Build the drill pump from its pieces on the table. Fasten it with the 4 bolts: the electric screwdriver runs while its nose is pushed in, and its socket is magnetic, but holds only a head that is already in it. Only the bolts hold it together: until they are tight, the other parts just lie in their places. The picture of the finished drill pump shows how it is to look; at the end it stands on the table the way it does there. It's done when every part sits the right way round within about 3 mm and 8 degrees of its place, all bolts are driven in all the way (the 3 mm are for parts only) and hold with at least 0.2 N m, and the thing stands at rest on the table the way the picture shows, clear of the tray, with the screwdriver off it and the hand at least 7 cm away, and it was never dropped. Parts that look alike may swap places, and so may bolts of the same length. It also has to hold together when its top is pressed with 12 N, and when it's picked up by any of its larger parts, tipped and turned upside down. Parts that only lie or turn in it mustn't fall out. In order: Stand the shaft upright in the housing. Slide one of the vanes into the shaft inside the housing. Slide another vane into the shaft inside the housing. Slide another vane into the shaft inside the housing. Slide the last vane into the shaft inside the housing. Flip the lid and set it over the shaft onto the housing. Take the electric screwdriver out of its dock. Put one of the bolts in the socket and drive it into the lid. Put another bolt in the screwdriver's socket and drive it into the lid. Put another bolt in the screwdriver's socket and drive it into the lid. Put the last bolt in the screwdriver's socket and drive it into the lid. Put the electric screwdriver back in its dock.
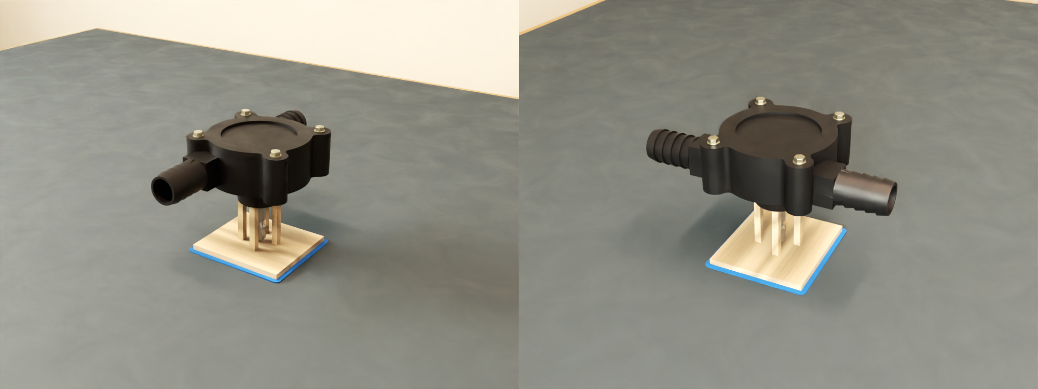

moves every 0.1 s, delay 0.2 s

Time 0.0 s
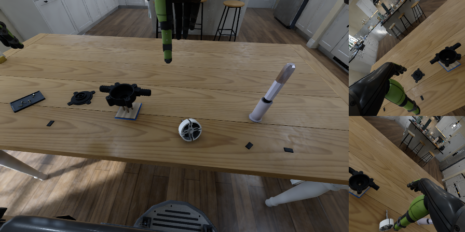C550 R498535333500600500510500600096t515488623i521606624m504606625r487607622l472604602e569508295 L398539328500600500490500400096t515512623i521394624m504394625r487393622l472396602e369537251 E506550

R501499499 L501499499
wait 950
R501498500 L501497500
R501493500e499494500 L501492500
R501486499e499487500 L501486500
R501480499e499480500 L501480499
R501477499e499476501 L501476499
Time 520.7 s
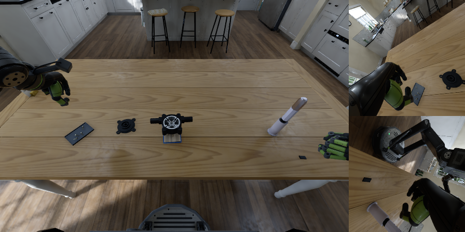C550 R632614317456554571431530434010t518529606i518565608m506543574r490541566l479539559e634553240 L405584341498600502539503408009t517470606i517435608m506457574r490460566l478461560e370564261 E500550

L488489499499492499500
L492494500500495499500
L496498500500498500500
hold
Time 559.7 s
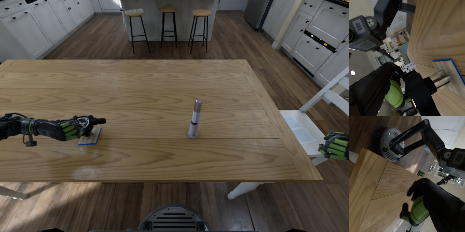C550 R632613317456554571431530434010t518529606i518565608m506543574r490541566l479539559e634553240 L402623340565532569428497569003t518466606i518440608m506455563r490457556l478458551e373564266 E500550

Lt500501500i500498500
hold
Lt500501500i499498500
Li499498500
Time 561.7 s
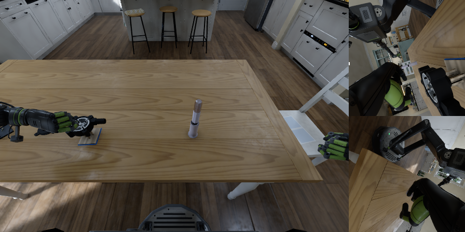C550 R632614317456554571431530434010t518529606i518565608m506543574r490541566l479539559e634553240 L400611341557547567422506562009t518471606i518436608m506456572r490461563l478460556e369556260 E500550

L497494503485492501500m500500501l500500502
L498495503484492501500
L498495502484492500500r500499501l501501502
L498496502485492500500
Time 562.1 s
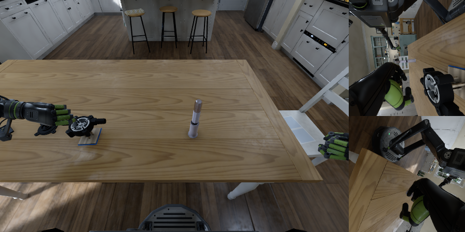C550 R632614317456554572431530434010t518529606i518565608m506543574r490541566l479539559e634553241 L399609342548564561414517549009t518471606i518436608m506456574r490461565l478460558e369554260 E500550

L497496502485492500500
L497497502484492499500
L497498501484493499500
L498498501484493499500
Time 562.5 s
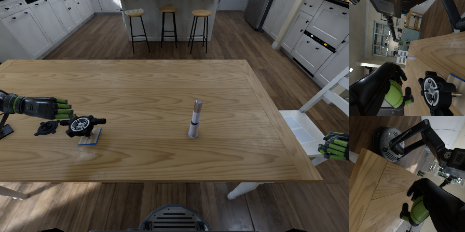C550 R632614317456554571431530434010t518529606i518565608m506543574r490541566l479539559e634553240 L398608342541577549410527533009t518471606i518436608m506456574r490460566l479461560e370553262 E500550

L498498502484493499500e504494510
Re500501500 L498498503484493500500
L498498503484493500500e505496513
Re500503499 L497500502484493500500
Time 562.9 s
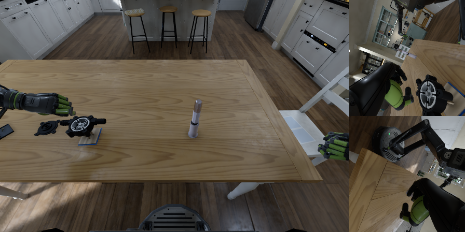C550 R632615317456554572431530434010t518529606i518565608m506543574r490541566l479539559e634553241 L397609343538586534407535515009t518471606i518436608m506456574r490460566l479461560e372552266 E500550

L497498503485494499500e507496515
Re500503500 L497502502484494500500
L498500504485494501500e509497517
L499504502486495501500
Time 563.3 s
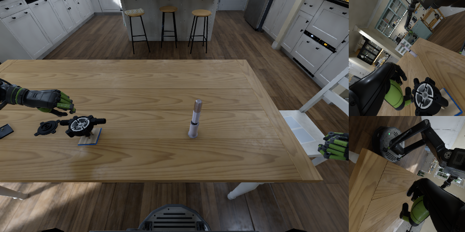C550 R632614317456554571431530434010t518529606i518565608m506543574r490541566l479539559e634553241 L395609343536592515407537497009t518471606i518436608m506456574r490460566l479461560e375552272 E500550

L499501503489496501500
L499504501491497501500
L499502500495499501500
hold
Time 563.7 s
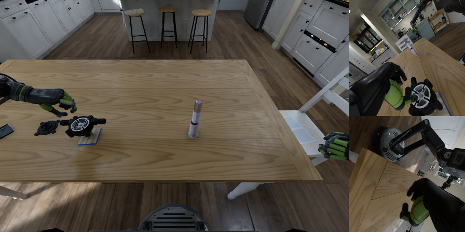C550 R632614317456554572431530434010t518529606i518565608m506543574r490541566l479539559e634553240 L395609344534594500407534483009t518471606i518436608m506456574r490460566l479461560e378551278 E500550

hold
hold
hold
hold
L500500499t500499499i500502501
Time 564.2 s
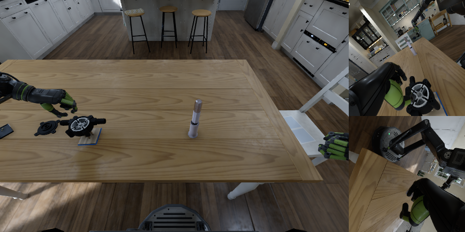C550 R632614317456554571431530434010t518529606i518565608m506543574r490541566l479539559e634553240 L395610344534594497407533482009t518471606i518436608m506456574r490460566l479461560e378551279 E500550

Lt500495496i499506509
Lt502488486i499508516
Lt503487479i500514514l499500500
Lt503490480
Lt501497490
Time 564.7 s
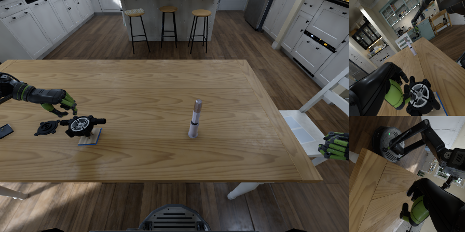C550 R632614317456554571431530434010t518529606i518565608m506543574r490541566l479539559e634553240 L395610344534594497407533482000t520460593i516443625m506456574r490460566l479461560e378551279 E500550

Lt500499495i500505499
Lt500500497
hold
hold
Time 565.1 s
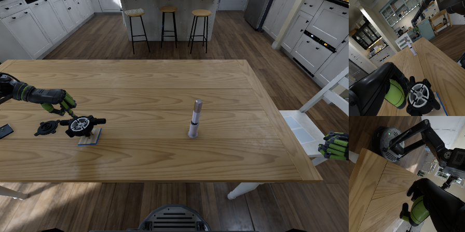C550 R632614317456554571431530434010t518529606i518565608m506543574r490541566l479539559e634553240 L395610344534594497407533482000t521456581i517452624m506456574r490460566l478461560e378551279 E500550

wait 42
L500502499
L502508498
L503514496
L503518494500499500500
L502518494
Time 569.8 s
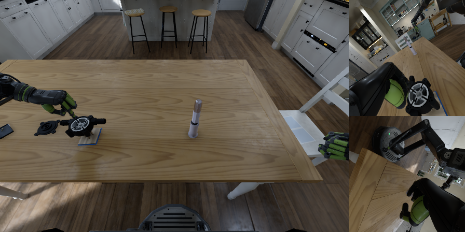C550 R632614317456554571431530434010t518529606i518565608m506543574r490541566l479539559e634553240 L395613344534594497407533482000t521456580i517452624m506456574r490460566l478461560e378552279 E500550

L502513494
L501510496
L501509498
L501508499
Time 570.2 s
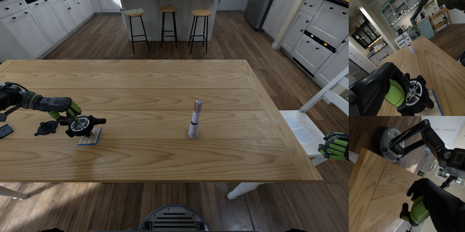C550 R632614317456554571431530434010t518529606i518565608m506543574r490541566l479539559e634553240 L397620342534594497407533481000t521456580i517452624m506456574r490460566l478461560e378555278 E500550

L500506499
L500503498
L501501497
L502500497
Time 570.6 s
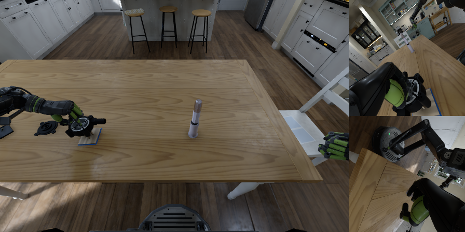C550 R632614317456554571431530434010t518529606i518565608m506543574r490541566l479539559e634553240 L397623342534594497407533481000t521456580i517452624m506456574r490460566l478461560e378556278 E500550

L503499496
L503498496
hold
L500499499
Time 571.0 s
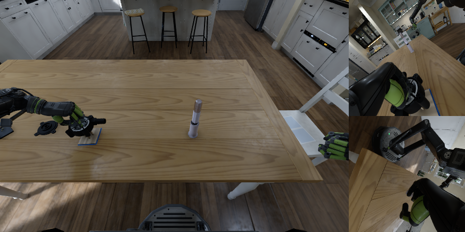C550 R632614317456554571431530434010t518529606i518565608m506543574r490541566l479539559e634553240 L398624341534594497407532481000t521456580i517452624m506456574r490460566l478461560e377556277 E500550

hold
hold
hold
Li500502500
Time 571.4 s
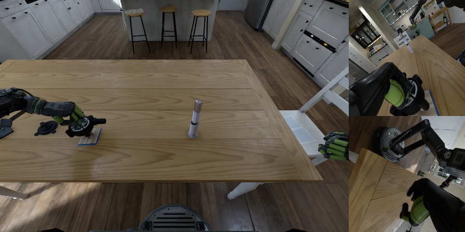C550 R632614317456554571431530434010t518529606i518565608m506543574r490541566l479539559e634553240 L398623340534594497407533481000t521456580i517453624m506456574r490460566l478461560e377555277 E500550

L499499500
Li500501500
L499499501i500498501
hold
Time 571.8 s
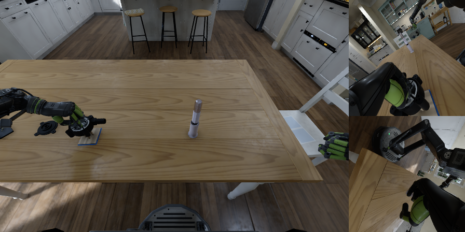C550 R632614317456554571431530434010t518529606i518565608m506543574r490541566l479539559e634553240 L398623341534594497407533481000t521456580i518455624m506456574r490460566l478461560e377556277 E500550

L499499500
L499499502
L501499506
L501500508
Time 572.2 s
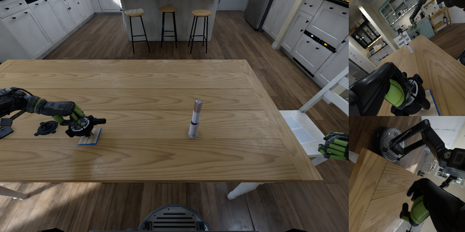C550 R632614317456554571431530434010t518529606i518565608m506543574r490541566l479539559e634553240 L398623341534594497407533481000t521456580i518453624m506456574r490460566l478461560e378556278 E500550

L500500508
L498500507
L496499506
L496499505
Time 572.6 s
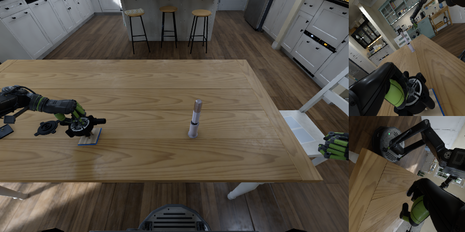C550 R632614317456554571431530434010t518529606i518565608m506543574r490541566l479539559e634553240 L398624345534594497407533481000t521456580i518453624m506456574r490460566l478461560e381558282 E500550

L499499503
L501499502
L501499501
L501500501
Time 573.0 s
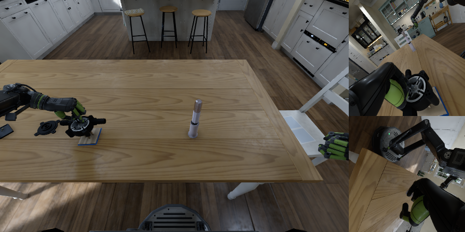C550 R632614317456554571431530434010t518529606i518565608m506543574r490541566l479539559e634553240 L397624347534594497407533481000t521456580i518453624m506456574r490460566l478461560e383559284 E500550

L500500500
hold
Li499498501
hold
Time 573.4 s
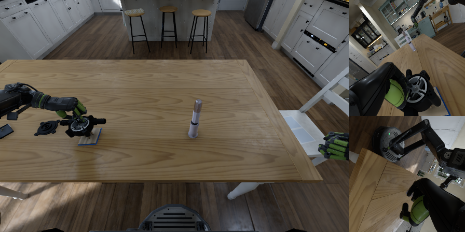C550 R632614317456554571431530434010t518529606i518565608m506543574r490541566l479539559e634553240 L398624348534594497407533481000t521456580i518454624m506456574r490460566l478461560e383559285 E500550

L500499498
hold
Li499497501
L499499498
Li499498501
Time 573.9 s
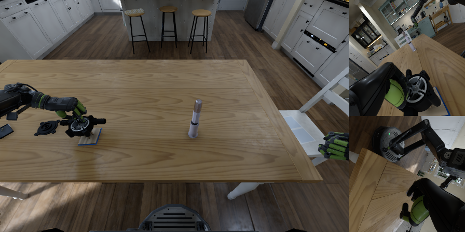C550 R632614317456554571431530434010t518529606i518565608m506543574r490541566l479539559e634553240 L398624347534594497407533481000t521456580i517453624m506456574r490460566l478461560e383559285 E500550

L499499498i499498501
L499499498
L497499498
L494499499i500499500
L494499500i500501500
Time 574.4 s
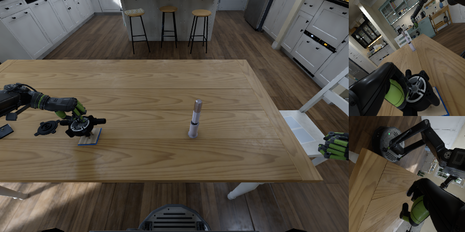C550 R632614317456554571431530434010t518529606i518565608m506543574r490541566l479539559e634553240 L397624347534594497407533481000t521456580i517451625m506456574r490460566l478461560e382559284 E500550

L497499500
L499499500i500502500
Li500501500
hold
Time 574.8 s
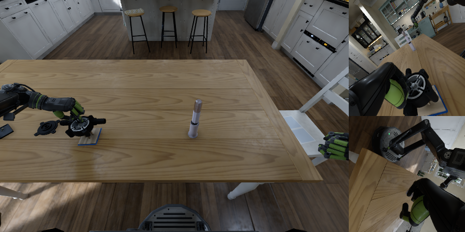C550 R632614317456554571431530434010t518529606i518565608m506543574r490541566l479539559e634553240 L395624347534594497407533481000t521456580i517451625m506456574r490460566l478461560e383560285 E500550

hold
L499499499
L496499499
L494499499
L493500497
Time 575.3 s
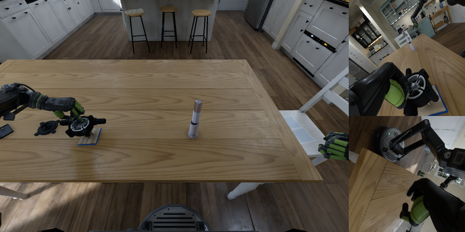C550 R632614317456554571431530434010t518529606i518565608m506543574r490541566l479539559e634553240 L395624347534594497407533481000t521456580i517452625m506456574r490460566l478461560e383560285 E500550

L493500496
L494500497
L496499499
L498499501
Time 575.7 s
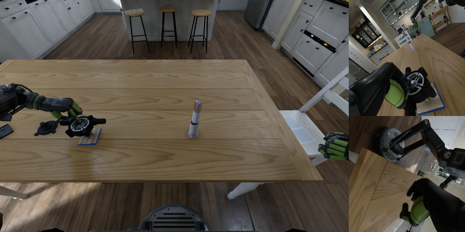C550 R632614317456554571431530434010t518529606i518565608m506543574r490541566l479539559e634553240 L392624346534594497407533481000t521456580i517452625m506456574r490460566l478461560e384561286 E500550

L498499502
hold
hold
hold
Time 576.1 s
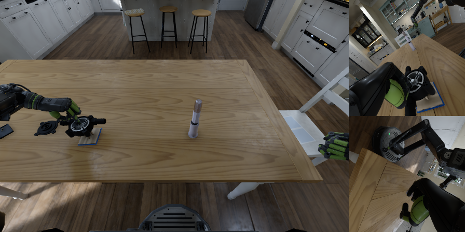C550 R632614317456554571431530434010t518529606i518565608m506543574r490541566l479539559e634553240 L391624347534594497407533481000t521456580i517452625m506456574r490460566l478461560e386562288 E500550

hold
Li500501500
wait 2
L500500498
hold
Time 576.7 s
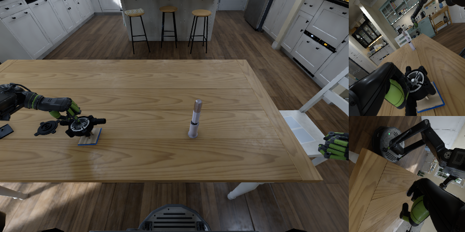C550 R632614317456554571431530434010t518529606i518565608m506543574r490541566l479539559e634553240 L391624347534594497407533481000t521456580i517452625m506456574r490460566l478461560e385562288 E500550

L500499498
L501498499
L501498498
L499498494
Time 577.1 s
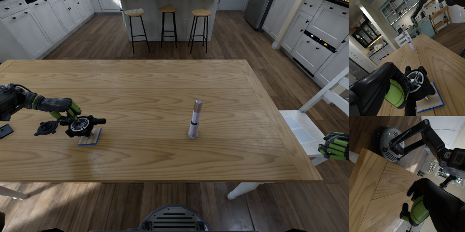C550 R632614317456554571431530434010t518529606i518565608m506543574r490541566l479539559e634553240 L392624347534594497407533481000t521456580i517453624m506456574r490460566l478461560e385562287 E500550

L497499491
L497500490
L499500491500500499500
L501499492
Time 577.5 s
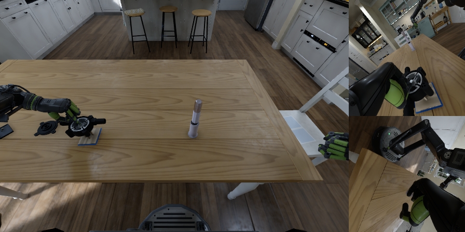C550 R632614317456554571431530434010t518529606i518565608m506543574r490541566l479539559e634553240 L391624344534594497407532481000t521456580i517453624m506456574r490460566l478461560e382560283 E500550

L503499493
L501499494
L498499495
L497499496
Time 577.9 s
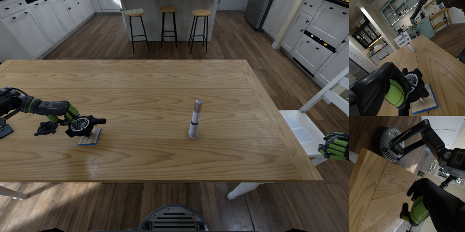C550 R632614317456554571431530434010t518529606i518565608m506543574r490541566l479539559e634553240 L392624342534594497408533481000t521456580i517453624m506456574r490460566l478461560e379559280 E500550

L497499497
L498499498
L499499498i500499500
hold
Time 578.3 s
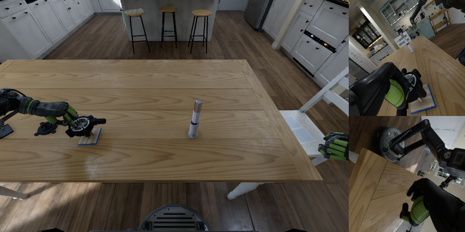C550 R632614317456554571431530434010t518529606i518565608m506543574r490541566l479539559e634553240 L391624340534594497408533481000t521456580i517453624m506456574r490460566l478461560e379558279 E500550

Li500499500
Li500498501
L500499499i500499501
Li499498501
L501499500
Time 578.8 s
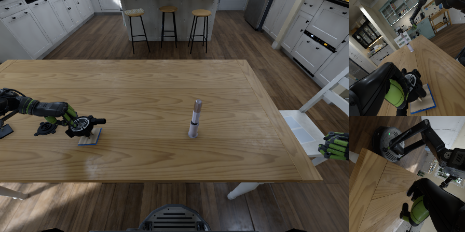C550 R632614317456554571431530434010t518529606i518565608m506543574r490541566l479539559e634553240 L391624340534594497408533481000t521456580i517452625m506456574r490460566l478461560e379558279 E500550

L501498500
Li500501500
L500499501
L500499501
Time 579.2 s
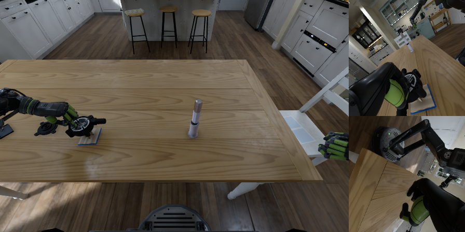C550 R632614317456554571431530434010t518529606i518565608m506543574r490541566l479539559e634553240 L392623341534594497408533481000t521456580i517452625m506456574r490460566l478461560e379558279 E500550

L501498500
L501495500
L501485502
L502475504
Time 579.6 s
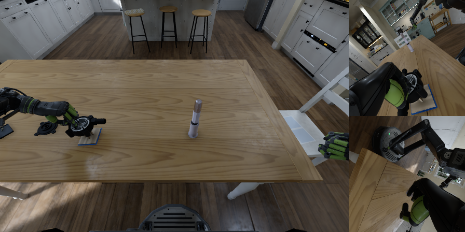C550 R632614317456554571431530434010t518529606i518565608m506543574r490541566l479539559e634553240 L392623341534594497408533481000t521456580i517452625m506456574r490460566l478461560e379558279 E500550

L504473504
L505476504
L504482503
L503488502
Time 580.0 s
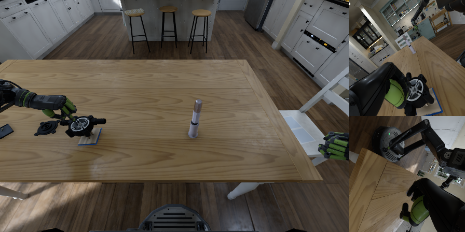C550 R632614317456554571431530434010t518529606i518565608m506543574r490541566l479539559e634553240 L393614343534594497408533481000t521456580i517452625m506456574r490460566l478461560e378553278 E500550

L501494501
L500497500
hold
hold
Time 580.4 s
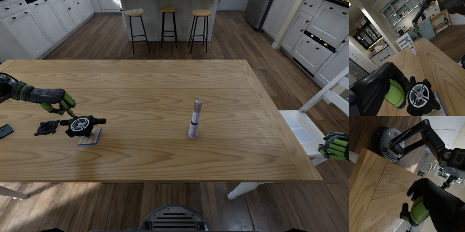C550 R632614317456554571431530434010t518529606i518565608m506543574r490541566l479539559e634553240 L394609344534594497408533481000t521456580i517452625m506456574r490460566l478461560e378552278 E500550

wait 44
L500500499
L499505497
L497511496
L495517495
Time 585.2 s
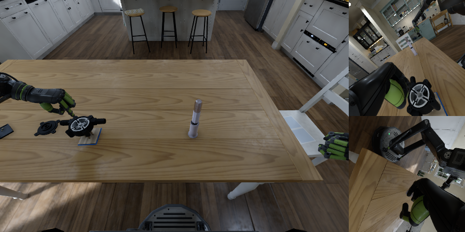C550 R632614317456554571431530434010t518529606i518565608m506543574r490541566l479539559e634553240 L394610344534594497408533481000t521456580i517452625m506456574r490460566l478461560e378552278 E500550

L495521494501501500500
L496519494
L497514495e501503501
L498510497
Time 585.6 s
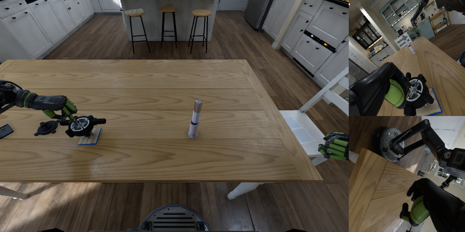C550 R632614317456554571431530434010t518529606i518565608m506543574r490541566l479539559e634553240 L393619342534594497407533482000t521456580i517452625m506456574r490460566l478461560e378556278 E500550

L499508498
L500506499
L500505499
L499502498
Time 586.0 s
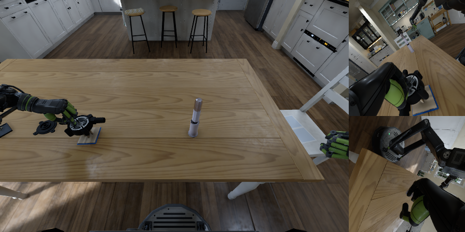C550 R632612317456554572431530434010t518529606i518565608m506543574r490541566l479539559e634552240 L392621341534594498407533482000t521456580i517452625m506456574r490460566l478461560e379556280 E500550

L497500496
L496499495
L497499496
L498499497
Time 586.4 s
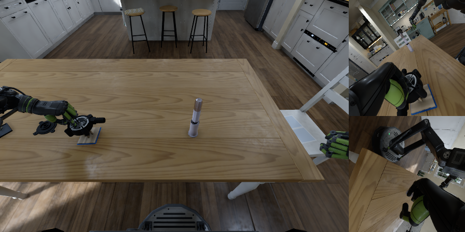C550 R632612317456554571431530434010t518529606i518565608m506543574r490541566l479539559e634552240 L391622340534594498407533482000t521456580i517452625m506456574r490460566l478461560e378556279 E500550

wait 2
L499500499
Li500502499
L500500500
hold
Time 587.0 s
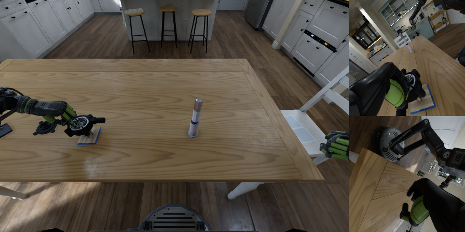C550 R632612317456554571431530434010t518529606i518565608m506543574r490541566l479539559e634552240 L391622340534594498407533482000t521456580i517451625m506456574r490460566l478461560e378556279 E500550

L500499500i500499500
L500499500
L500499500
Li500502500
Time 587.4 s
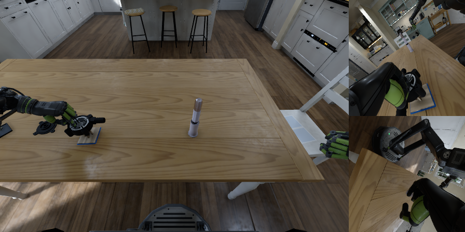C550 R632612317456554571431530434010t518529606i518565608m506543574r490541566l479539559e634552240 L391622340534594497407533482000t521456580i517451624m506456574r490460566l478461560e379556279 E500550

L501499500i500501500
L501497500i500502500
L502495501
L502487502
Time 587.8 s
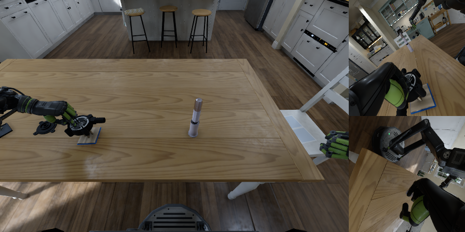C550 R632612317456554571431530434010t518529606i518565608m506543574r490541566l479539559e634552240 L392622341534594497407533482000t521456580i517452625m506456574r490460566l478461560e379556279 E500550

L503478504
L504474505
L506477505
L504481504
